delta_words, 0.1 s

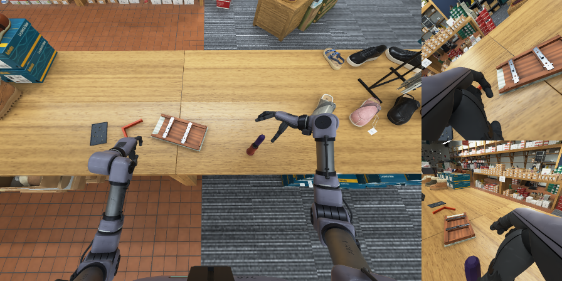R 252 637 302, -55 81 -21, -51 -12 85, 96, tips 15 -12 123, 26 104 125, 5 106 125, -16 106 122, -40 102 103. L -350 714 224, 1 100 0, 0 0 -100, 27, tips 16 -18 108, 23 -75 110, 5 -44 74, -11 -40 66, -27 -38 59. Base. Head 0 69. Camera 1645, 0 93 36, 100 0 0

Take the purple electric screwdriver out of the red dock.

R right 19 down 16 tipnear 5 cw 7 tipleft 14t500500500i500502500r500499500l500500500 L right 0 tipaway 0 open 1t500500500i500500500m500500500r500500500l500500500 B500500500
